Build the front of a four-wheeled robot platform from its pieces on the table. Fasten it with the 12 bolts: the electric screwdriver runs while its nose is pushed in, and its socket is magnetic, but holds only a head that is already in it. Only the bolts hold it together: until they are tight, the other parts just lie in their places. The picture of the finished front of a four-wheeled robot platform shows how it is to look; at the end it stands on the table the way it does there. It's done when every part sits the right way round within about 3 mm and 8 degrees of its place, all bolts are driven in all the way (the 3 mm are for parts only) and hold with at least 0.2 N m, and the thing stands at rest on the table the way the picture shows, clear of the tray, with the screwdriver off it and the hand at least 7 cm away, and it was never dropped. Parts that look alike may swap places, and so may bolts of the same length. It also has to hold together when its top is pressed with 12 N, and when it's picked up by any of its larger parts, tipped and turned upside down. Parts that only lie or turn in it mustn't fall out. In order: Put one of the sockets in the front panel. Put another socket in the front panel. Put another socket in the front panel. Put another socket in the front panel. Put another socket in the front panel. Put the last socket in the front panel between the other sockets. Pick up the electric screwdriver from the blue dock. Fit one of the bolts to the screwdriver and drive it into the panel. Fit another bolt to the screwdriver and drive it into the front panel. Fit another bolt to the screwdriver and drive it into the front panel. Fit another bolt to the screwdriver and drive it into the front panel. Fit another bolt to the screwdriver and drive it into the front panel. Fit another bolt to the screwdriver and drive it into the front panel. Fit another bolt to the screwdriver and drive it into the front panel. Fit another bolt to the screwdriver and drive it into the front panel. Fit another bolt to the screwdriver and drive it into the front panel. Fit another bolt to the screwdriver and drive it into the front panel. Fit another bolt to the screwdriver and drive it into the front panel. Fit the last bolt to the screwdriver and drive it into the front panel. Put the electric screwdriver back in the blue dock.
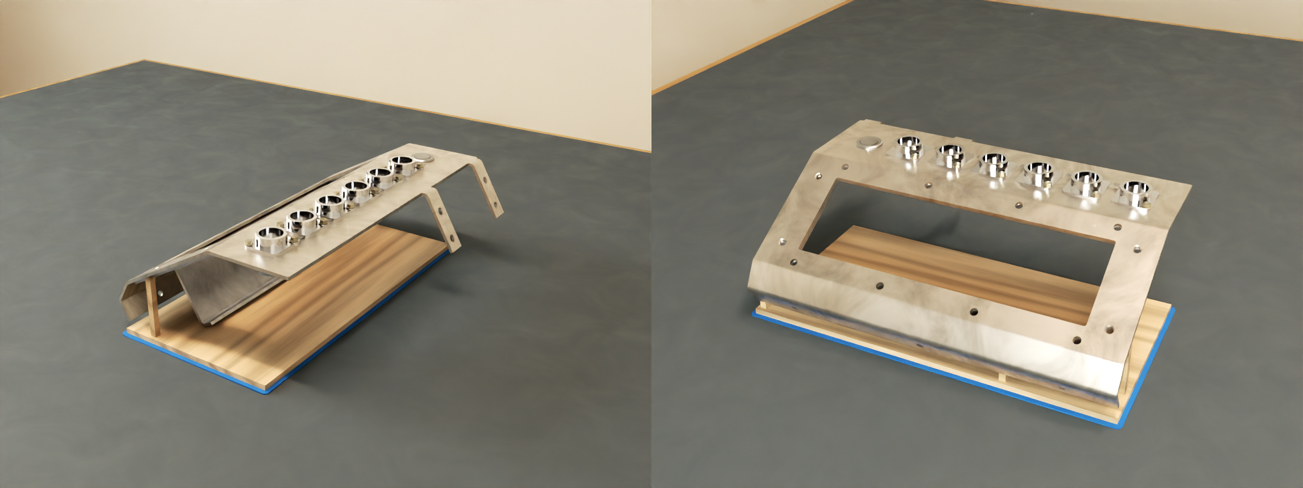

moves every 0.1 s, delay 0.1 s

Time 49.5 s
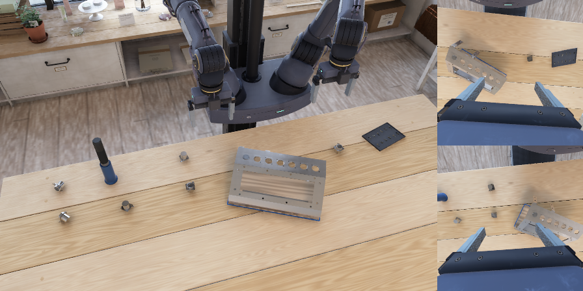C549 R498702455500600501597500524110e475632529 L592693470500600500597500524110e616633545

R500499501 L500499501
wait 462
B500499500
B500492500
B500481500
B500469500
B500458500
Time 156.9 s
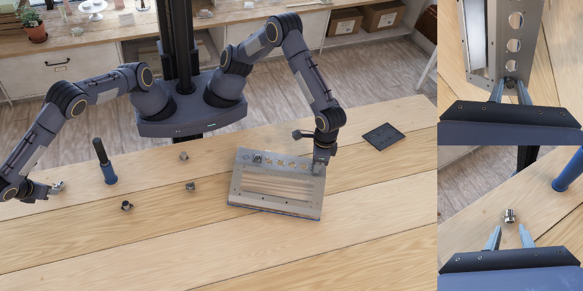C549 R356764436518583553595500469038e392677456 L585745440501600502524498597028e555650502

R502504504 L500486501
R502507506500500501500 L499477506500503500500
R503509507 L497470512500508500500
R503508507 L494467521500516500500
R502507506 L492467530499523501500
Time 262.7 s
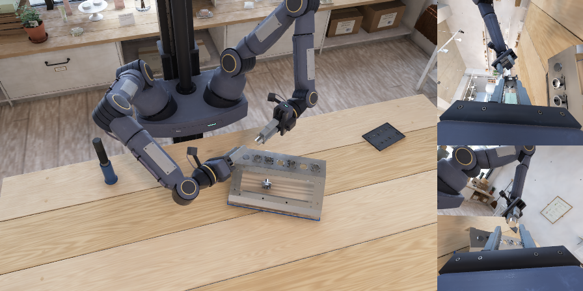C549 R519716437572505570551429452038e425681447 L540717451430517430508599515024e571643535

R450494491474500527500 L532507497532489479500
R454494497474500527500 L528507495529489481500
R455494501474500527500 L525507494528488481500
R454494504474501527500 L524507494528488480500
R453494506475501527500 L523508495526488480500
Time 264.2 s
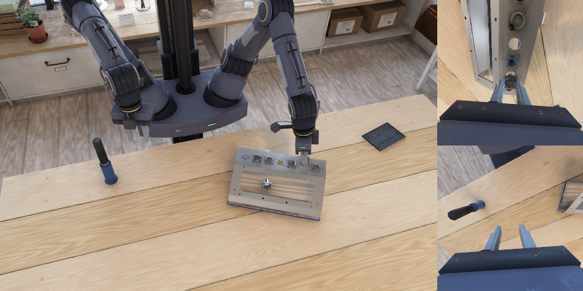C549 R440706442501600501600500490038e402632509 L575737442518598495523500597024e549641512

R481498505500501501500
R488497504
R493498503
hold
hold
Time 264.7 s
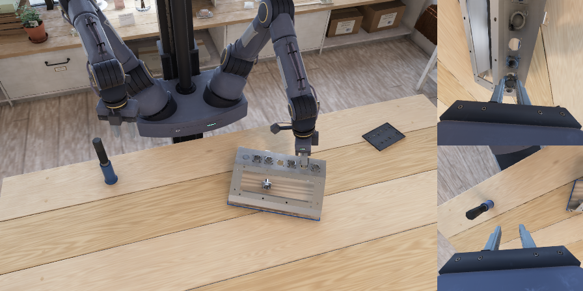C549 R431705444500600501599501490038e400632515 L575738442518598496523500597024e549641511

hold
hold
hold
hold
hold
R500499501
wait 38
L500500501500500499500
L500501502
L500501502500500499500
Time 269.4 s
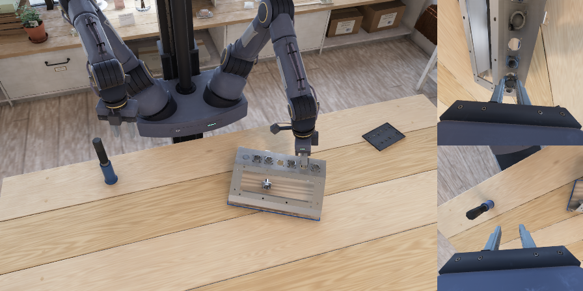C549 R431705444499600501599501490038e400632515 L575738443518598496523500597024e549641511

hold
L500501501
L500503501
L500503501
L500501501500500501500
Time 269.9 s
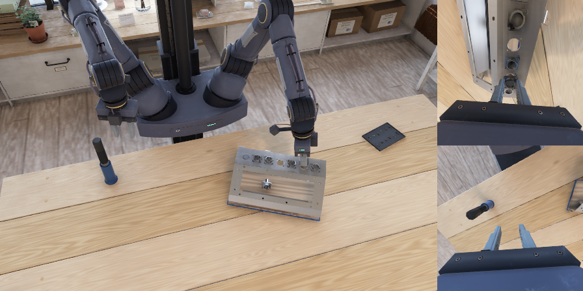C549 R431705444499600501599501490038e400632515 L575740443519598496523500597024e549641511

L500500501501500504500
L500499501501500506500
L501499501501500507500
L502499501502500508500
L502500500502500508500
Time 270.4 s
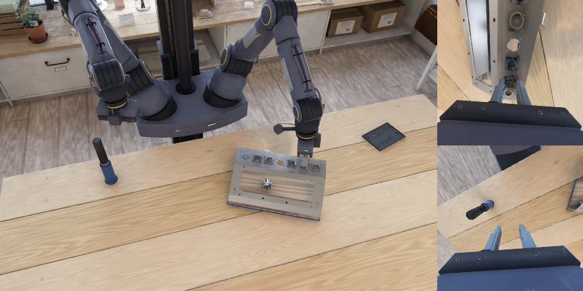C549 R431705444499600501599501490038e400632515 L575740443510599498523500597024e551642510

L501500501501500507500
L501501501501500505500
hold
L500501501
L500501501
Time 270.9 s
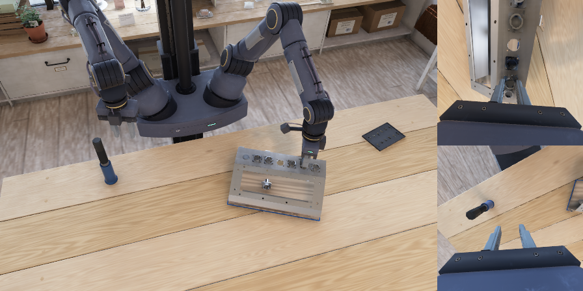C549 R431705444499600501599501490038e400632515 L576740443500600500523499597024e555645509

L500502501
L500503501
L500504501
L500505501
L500505501
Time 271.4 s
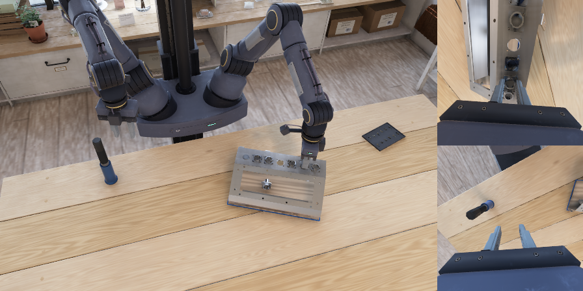C549 R431705444499600501599501490038e400632515 L576743443501600500523499597024e555645508

L500504502
L500503501
L500502501
L500501501
L500501501
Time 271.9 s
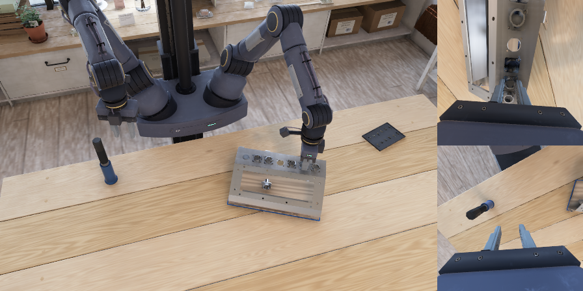C549 R431705445499600501599501490038e400632515 L576745443501600500523500597024e556646507

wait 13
L500501501500500500514
L500501501500500500505
hold
hold
hold
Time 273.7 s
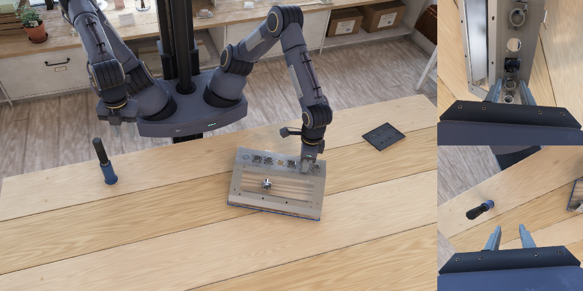C549 R431705444499600501599501490038e400632514 L576745443501600500523500597037e556646507

L500499501
hold
L500498501
L500497501
L500497501
hold
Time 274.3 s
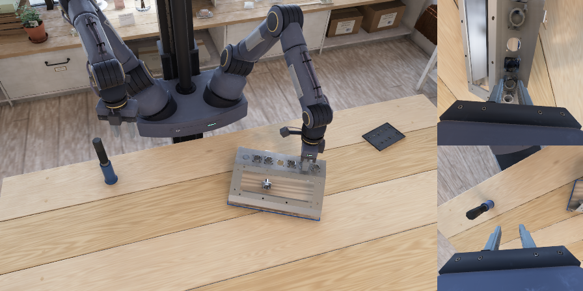C549 R431705444499600501599501490038e400632515 L576745443501600500523500597029e556646507

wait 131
L500498501
L499492501
L499485502
L499478506500504500500
L499471512500509500500
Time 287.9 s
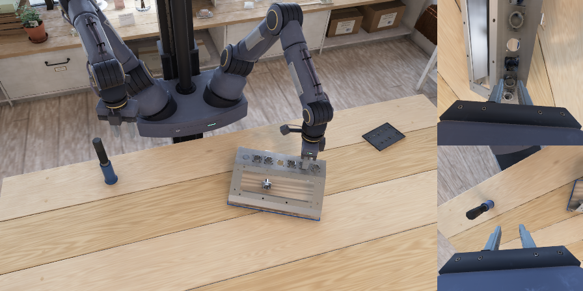C549 R431705444499600501599501490038e400632515 L576741443501600500523500597029e555645508

L500467521500517500500
L501466528500525500500
L501467532500529501500
L500471532500528501500
L500475530501525500500
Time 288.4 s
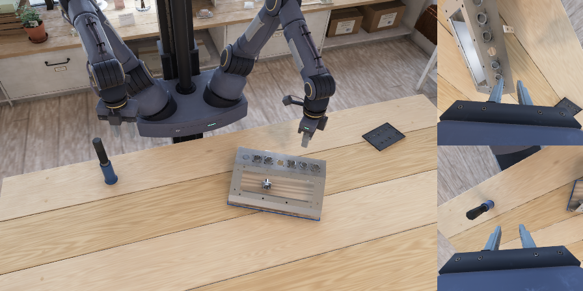C549 R431705445499600501599501490038e400632515 L576725454500600500555500583029e556638525

L500479527501520500500
L499483523500515500500
L499487519500511500500
L500490514501508500500
L500493510501505500500
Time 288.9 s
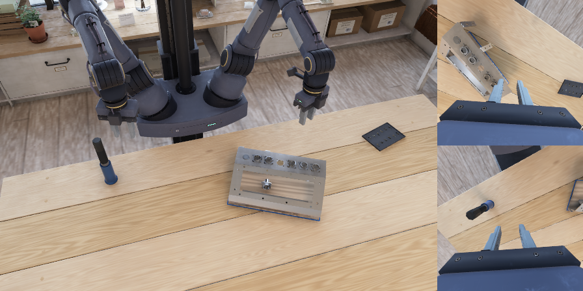C549 R431705445499600501599501490038e400632514 L576714468500600500580500559029e555634540

L500496505
hold
hold
hold
hold
hold
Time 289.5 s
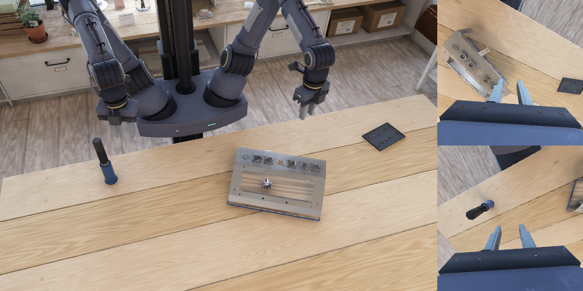C549 R431705444499600501599501490038e400632514 L577713470500600501583499556029e555633542

hold
B500505500
B500517500
B500530500
B500543501
B500552501
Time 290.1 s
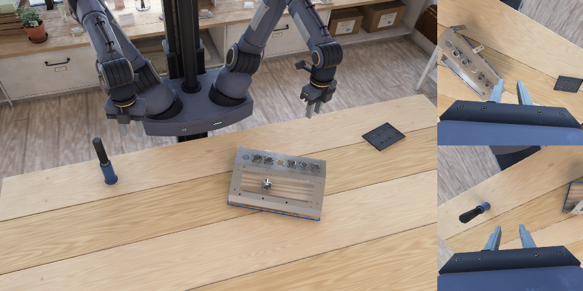C549 R439705447500600501599500489038e406632516 L585713472501600501583499556029e561633544

B500558501
B500562501
B500560501
B500557500
L499499501 B500549500
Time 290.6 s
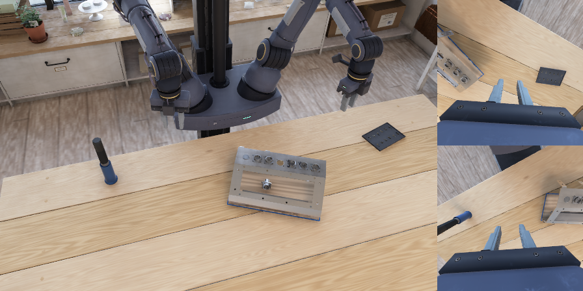C549 R471705454499600501599501490038e436632523 L616713480500600501583499556029e591633551

B500537501
B500526501
B500512500
hold
hold
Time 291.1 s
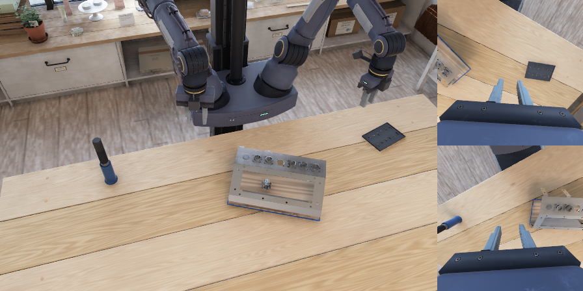C549 R486705458499600501599501490038e454632528 L631713484500600501583500556029e609633556

hold
hold
hold
hold
hold
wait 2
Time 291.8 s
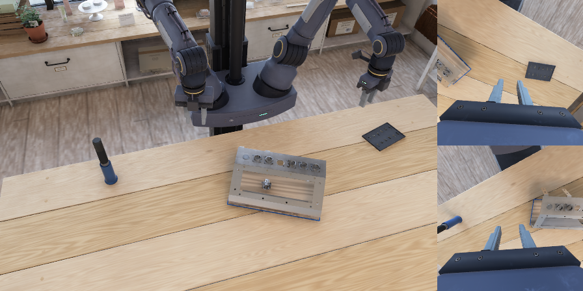C549 R485705458499600501599501490038e454632528 L631713484500600501583499556029e609633556

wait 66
R500497501 L500498501
R500490501 L499491501
R503485500500498500500 L501486502
R515489493502489499500 L510492506500501500500
R527499485504477499500 L520505510500502500500
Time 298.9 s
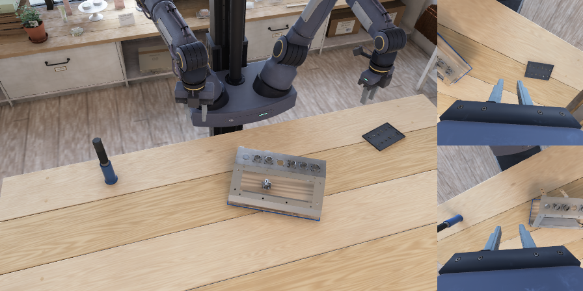C549 R486701457499600501600501493038e454632528 L631709485500600501583499556029e608633557

R535511481506465497500 L527521513500502500500
R536521482507456496500 L529533515500503500479
R532525484507453494500 L528539516500505500500
R529523486506453492500 L527539514500505500500
R526522487506452490500 L526541514499505500500
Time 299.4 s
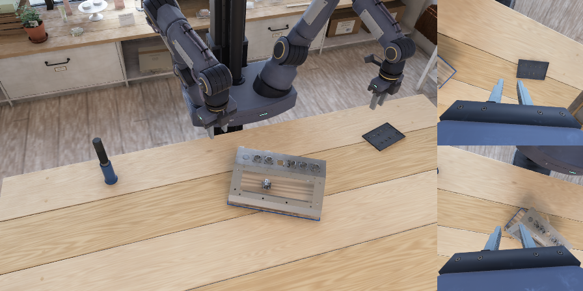C549 R504710447502599514579490560038e462635508 L646724491500600501586500550028e611635555

R525522488506453490500 L526541513499505500500
R524521488505455488500 L523541512500505499500
R524521488505454487500 L522542512500505499500
R523521488505455486500 L521540512500504500500
R525522487504454484500 L522538512499504500500
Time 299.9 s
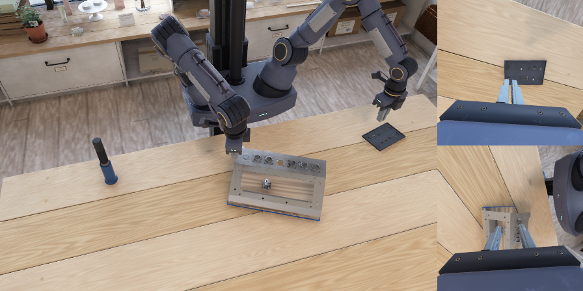C549 R517721439506596528501472596038e469646487 L659747497500600501591500542006e619640545

R525522486504456482500 L517533509499503499500
R526523486504455481500 L512530508500502499500
R526525486503457481500 L507525505
R526526487503460480500 L504521503
R524526488503465482500 L501516501
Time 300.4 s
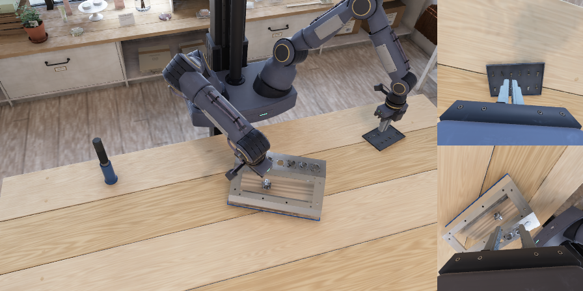C549 R532735431509591541423480561038e477665469 L667764501500600501592500538006e628648538

R522527488502470484500 L500512501
R518524491501480488500
R513521495500488492500 L499500501
R508516499500494496500
R503511501
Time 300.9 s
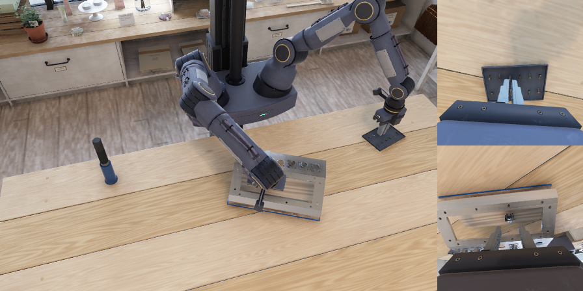C549 R542748426511587548403500523038e487683460 L668769501500600501592499538006e630651536

R500506501
hold
hold
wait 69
R499501501
R499503503
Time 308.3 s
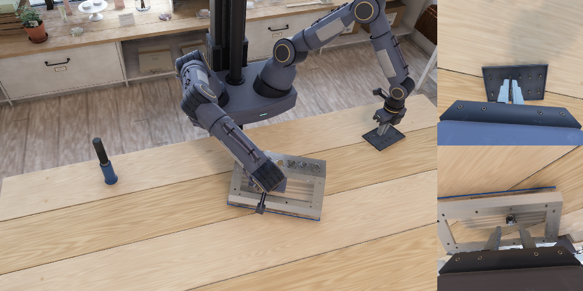C549 R542750426511587548403500523038e488685459 L667769501500600501592499538006e630651536

R499507505
R500510506
R501512506
R501512507
R500512508
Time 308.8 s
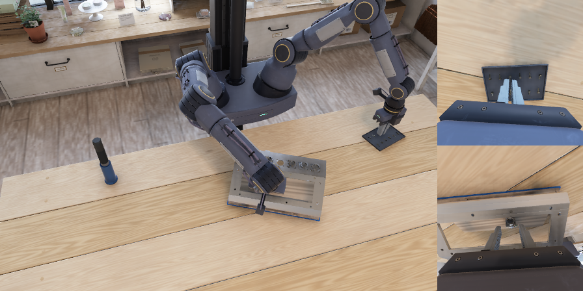C549 R543755428511587548403500523038e487686459 L667768501500600501592499538006e630651536

R500512508
R500513508
R500513508
R500513508
R501513508
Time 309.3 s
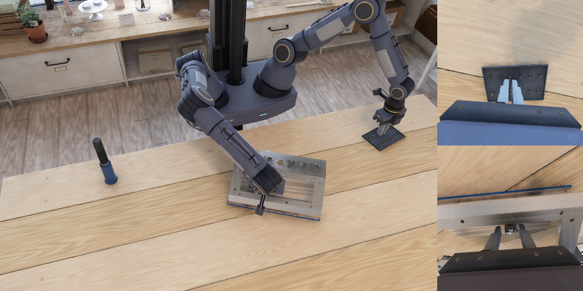C549 R544762432511587548403500523038e486687458 L667769501500600501592499538006e630651536

R501512508
R500510507
R500508505
R500506504
R499504503
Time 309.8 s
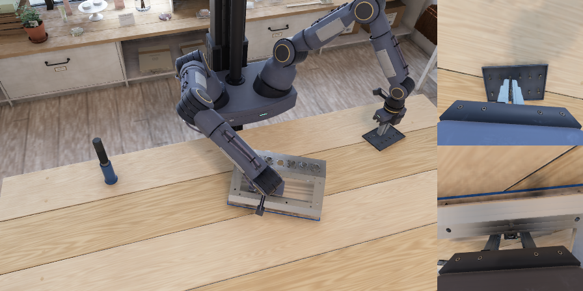C549 R545768435511587548403500523038e485688458 L667768501500600501592499538006e630651536

hold
R499500501
R499499501499499500462
hold
R500499501500500500500
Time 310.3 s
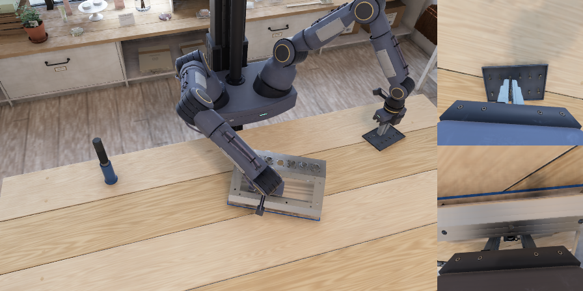C549 R544769436511587547403500523038e485688458 L667769501500600501592499538006e630651536

hold
hold
hold
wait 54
R498498500
R498493497
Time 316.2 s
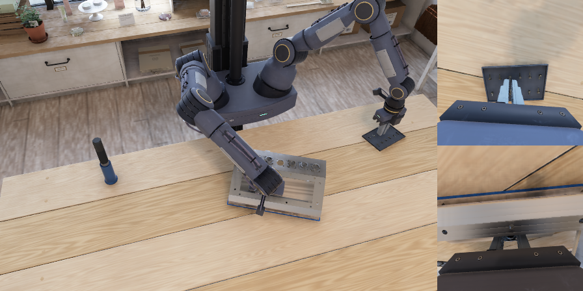C549 R545769436511587548403500523023e485688458 L667769501500600501592499538006e630651536

R497486493
R496478488
R495471483
R494466480
R494463480
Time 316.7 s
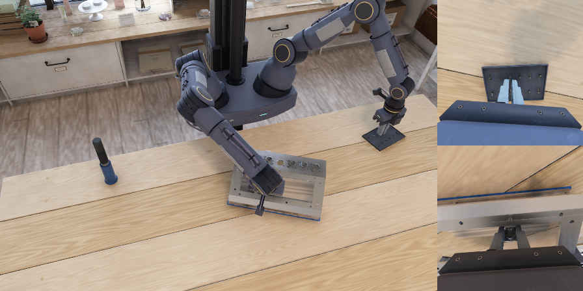C549 R543761430511587548403500523023e486687458 L667768501500600501592499538006e630651536

R496462485
R500461491497500501500
R505467502487500503500
R508472512477500505500e485449521
R509478518469500506500 L499499501
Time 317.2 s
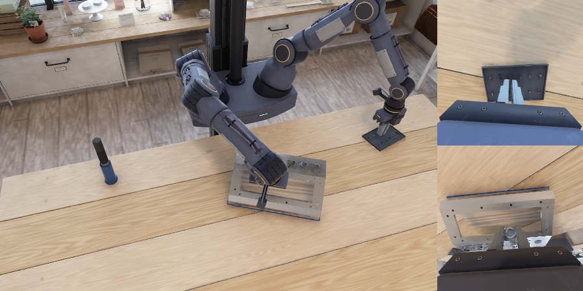C549 R543741424509591540403500523023e489678462 L668769501500600501592499538006e630651536

R510481520464500507500
R511484522461500509500
R513485526458500510500
R514488527460499509500
R513492527466499507500
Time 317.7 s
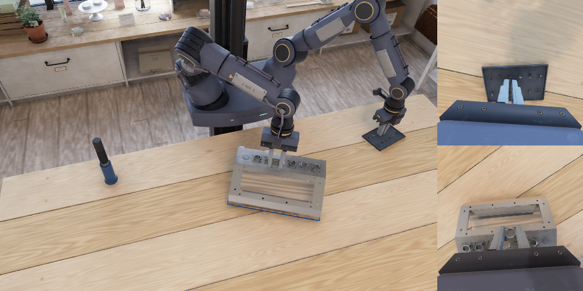C549 R549732435492596473403499524023e488648483 L667769501500600501592499539006e630651536

R511500523475500505500
R508509515486500503500
R504515508495501501500e515507498
R501515504
R499509501500500500500
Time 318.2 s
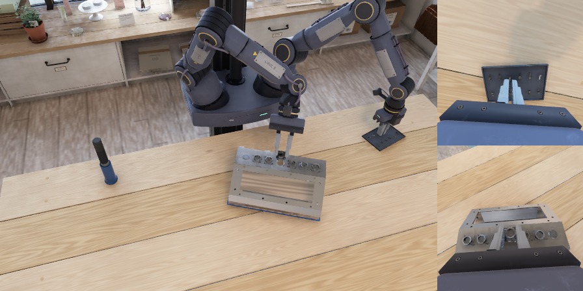C549 R555734445484578439403499523023e501644494 L668769501500600501592499538006e630651536

hold
R499500501
hold
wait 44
R499500500
R499501500
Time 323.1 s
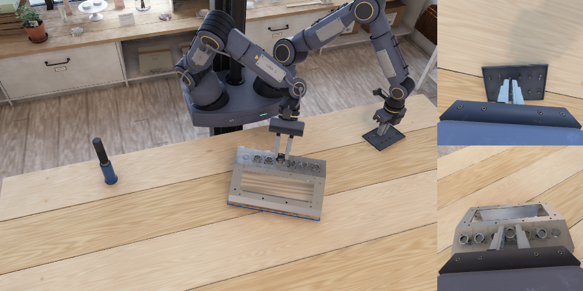C549 R555737445484578439403499523023e502645493 L668769501500600501592499538006e630651536

R499501500
R499501500500500499500
R499502500
R499503501
R499502501499500500500
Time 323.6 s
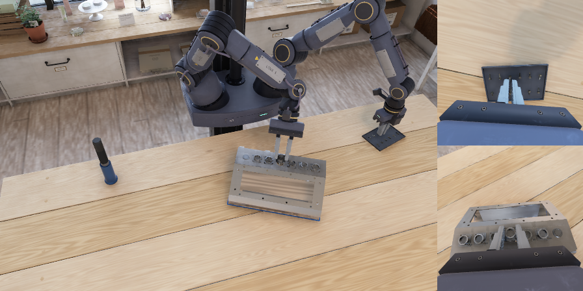C549 R555738444485578439403499523023e503645492 L667769501500600501592499538006e630651536

R499500500497500501500
R499500500495500501500
R499500501494500501500
R499499502493500502500
R499499502491500502500
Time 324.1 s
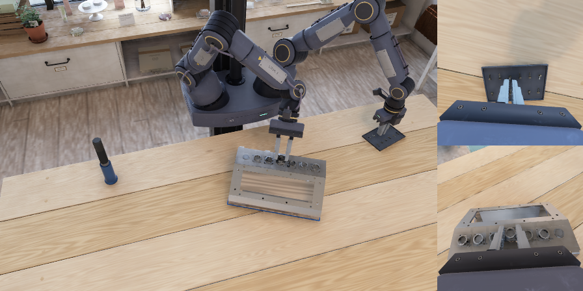C549 R556739445484573433403499523023e505646493 L668769501500600501592499538006e630651536

R499499502492500502500
R499499502493500501500
R499500502
hold
R498501501
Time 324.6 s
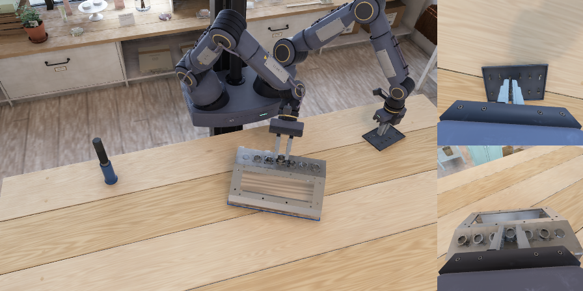C549 R556739445482564425403500523023e511646495 L668769501500600501592499538006e630651536

R498502501
R498504501
R498504501
R498505501
R498504501
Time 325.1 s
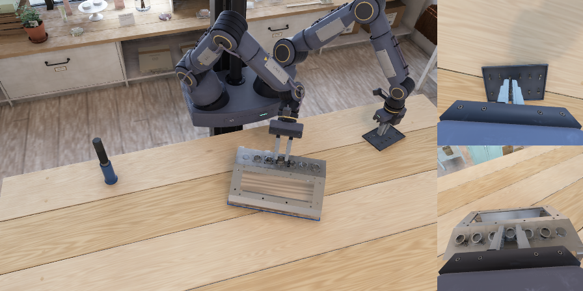C549 R556741445482564426403500523023e512647495 L668769501500600501592499538006e630651536

R498504500
R498504500
R498503500
R498502500
R499501500
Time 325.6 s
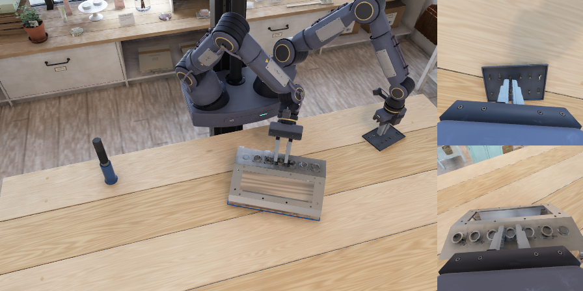C549 R556743446482564426403500523023e513648494 L668769501500600501592499538006e630651536

R499501500
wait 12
R499501500500500500514
R499501500500500500505
hold
hold
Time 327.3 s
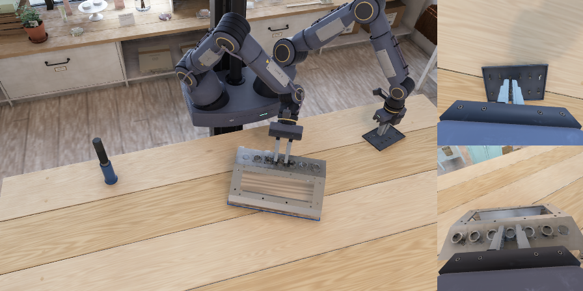C549 R556743446482564425403500524023e514648494 L668769501500600501592499538006e630651536

hold
hold
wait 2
R499498501
hold
hold
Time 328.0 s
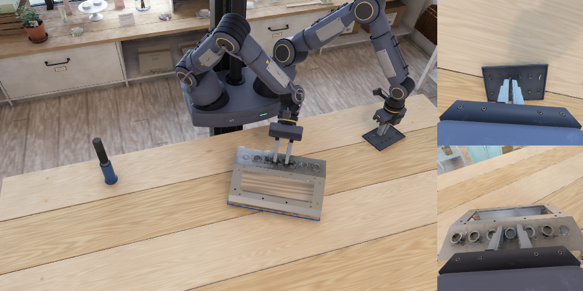C549 R556743445482564425403500524028e514648494 L668769501500600501592499538006e630651536

R499499501
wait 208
R498496502
R498489505
R493481507500502498500
R481475507500507493500
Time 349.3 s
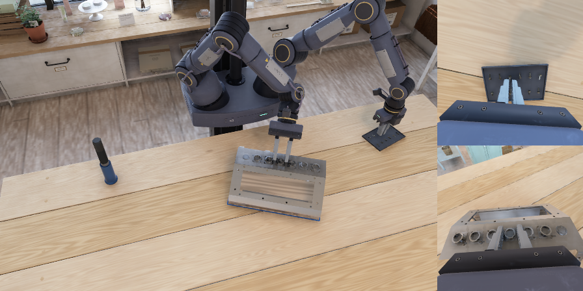C549 R556741446482564425403499524028e512647495 L668769501500600501592499538006e630651536

R466475507500513487500
R454479506500520481500
R448484504499524478515
R444487503499529475500
R443489502499532474500
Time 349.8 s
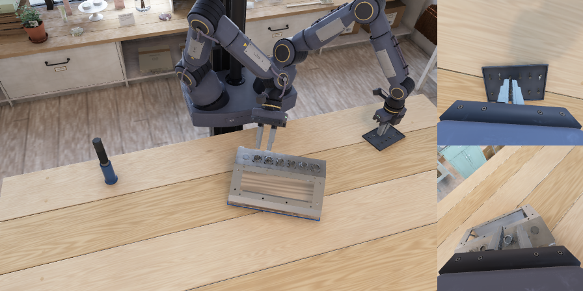C549 R537730450479568430416525549028e493637502 L667769501500600501592499538006e630651536

R444490501498534473500
R446491500498535473500
R447490501497538473500
R445489501497541473500
R447489501496540475500
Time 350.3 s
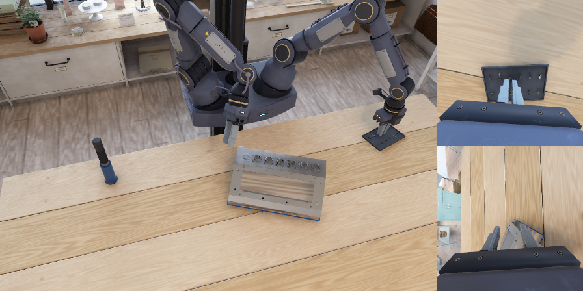C549 R508725451475577441483556581043e468632515 L667769501500600501592499538006e630651536

R448490501495541476500
R448492502495542477500
R450493501495542479500
R450492501495544480500
R450492500494544481500
